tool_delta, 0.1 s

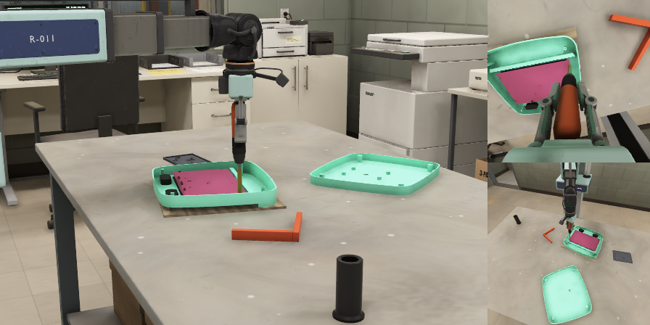R -12 304 1540, -2 100 1, 6 1 -100, 30. Base. Camera 473, 0 23 97, 100 1 0

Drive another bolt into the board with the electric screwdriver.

R499500502506501500490 B500500500
